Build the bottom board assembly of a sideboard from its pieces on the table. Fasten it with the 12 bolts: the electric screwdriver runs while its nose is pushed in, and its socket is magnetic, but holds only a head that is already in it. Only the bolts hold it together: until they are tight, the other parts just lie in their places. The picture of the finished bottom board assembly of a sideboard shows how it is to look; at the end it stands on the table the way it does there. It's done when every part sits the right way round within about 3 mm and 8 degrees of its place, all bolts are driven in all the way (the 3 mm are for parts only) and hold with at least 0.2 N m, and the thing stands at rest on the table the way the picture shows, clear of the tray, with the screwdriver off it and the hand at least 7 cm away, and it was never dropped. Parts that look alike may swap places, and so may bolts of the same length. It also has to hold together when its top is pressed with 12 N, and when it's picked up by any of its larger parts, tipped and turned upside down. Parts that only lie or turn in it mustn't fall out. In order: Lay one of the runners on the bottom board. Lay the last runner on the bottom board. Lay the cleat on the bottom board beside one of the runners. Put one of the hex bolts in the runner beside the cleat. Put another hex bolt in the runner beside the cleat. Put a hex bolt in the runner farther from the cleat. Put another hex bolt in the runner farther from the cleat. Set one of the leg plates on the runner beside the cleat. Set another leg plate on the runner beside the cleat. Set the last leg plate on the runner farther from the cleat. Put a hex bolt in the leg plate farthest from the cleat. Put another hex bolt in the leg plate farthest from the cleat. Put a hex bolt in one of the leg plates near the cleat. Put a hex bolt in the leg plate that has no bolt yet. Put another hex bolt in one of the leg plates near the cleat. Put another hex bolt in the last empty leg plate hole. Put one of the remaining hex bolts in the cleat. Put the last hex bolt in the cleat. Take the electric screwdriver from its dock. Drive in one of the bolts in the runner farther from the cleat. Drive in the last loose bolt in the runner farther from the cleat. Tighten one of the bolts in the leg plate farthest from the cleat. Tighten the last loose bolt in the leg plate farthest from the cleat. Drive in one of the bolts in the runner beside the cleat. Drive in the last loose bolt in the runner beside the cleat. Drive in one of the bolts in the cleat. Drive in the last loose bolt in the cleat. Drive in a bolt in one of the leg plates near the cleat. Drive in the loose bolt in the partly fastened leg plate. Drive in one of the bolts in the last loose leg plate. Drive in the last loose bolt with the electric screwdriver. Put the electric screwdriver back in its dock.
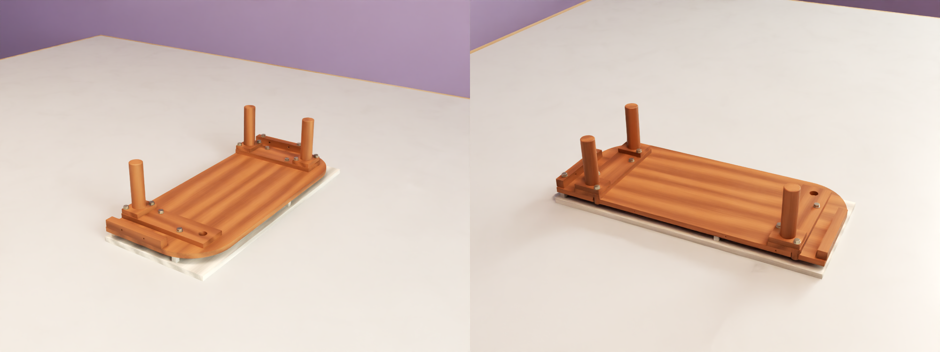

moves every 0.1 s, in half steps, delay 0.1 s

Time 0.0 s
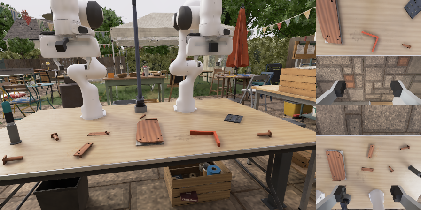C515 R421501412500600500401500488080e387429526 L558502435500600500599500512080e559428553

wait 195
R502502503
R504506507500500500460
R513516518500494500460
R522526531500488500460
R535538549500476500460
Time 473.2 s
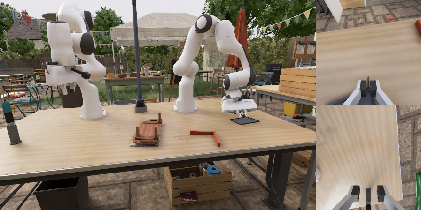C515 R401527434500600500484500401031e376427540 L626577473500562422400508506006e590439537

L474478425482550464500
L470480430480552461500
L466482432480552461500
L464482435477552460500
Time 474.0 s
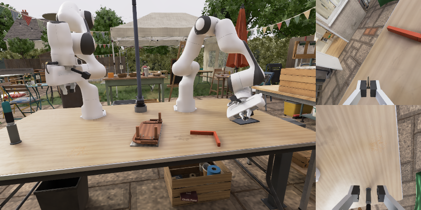C515 R401527434500600500484500401031e376427540 L612569444468547418447563557006e589443529

L445486444473552465500
L442484445473552465500
L442486450471552466500
L441482453470552467500
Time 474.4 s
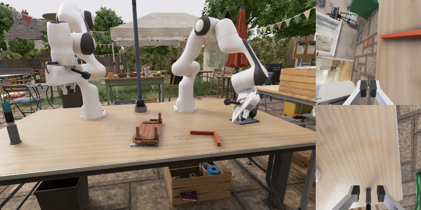C515 R401527434500600500484500401031e376427540 L601566432450543425490583555006e588446524

L441488455471552468500
L439488456469552469500
L436490460468552472500
L434490464468554472500
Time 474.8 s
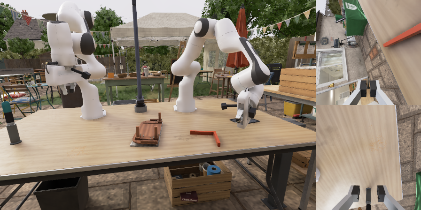C515 R401527434500600500484500401031e376427540 L589563422434543438529590531006e586449519

L432492465468556472500
L429494467467556475500
L428496469467556477500
L428496474467556477500
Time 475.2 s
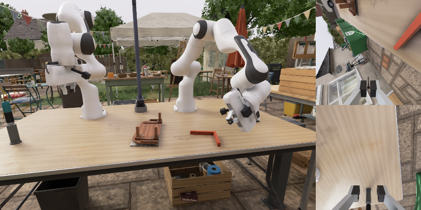C515 R401527434500600500484500401031e376427540 L575561415421545458552585493006e584453514

L427496477468556479500
L426496479467558482500
L427496481468558484500
L428496483469558485500
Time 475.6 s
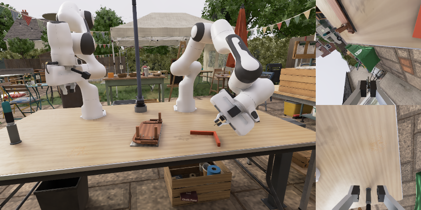C515 R401527434500600500484500401031e376427540 L559561410416550481552570451006e580457508

L423498486469560485500
L422500489470562487500
L426498491471562489500
L430498494473562492500
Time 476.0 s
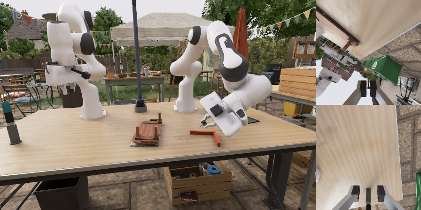C515 R401527434500600500484500401031e376427540 L544560407418557506529550418006e575463502

L427498497474562494500
L426500503474562494500
L428498506476562495500
L427500509479564496500
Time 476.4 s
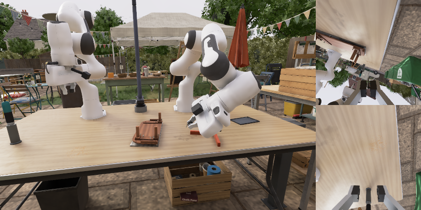C515 R401527434500600500484500401031e376427540 L529560406430565529490531405006e569470497

L428502511480564497500
L427504513483564498500
L430502514483564498500
L427500518486566499500
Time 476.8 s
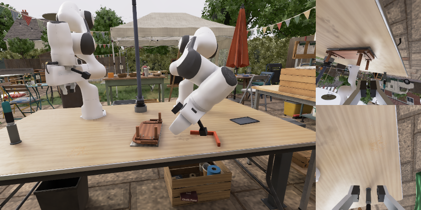C515 R401527434500600500484500401031e376427540 L514560408450572547448518417006e559478492

L428500522487566498500
L427502525490566499500
L429502528493568499500
L431502536495568498500
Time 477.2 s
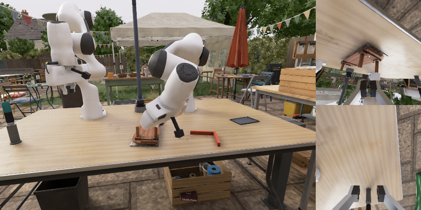C515 R401527434500600500484500401031e376427540 L499560412476578558415511449006e547487490

L429504545496566497500
L424504549498560497500
L426506556500552496500
L434512553501538497500
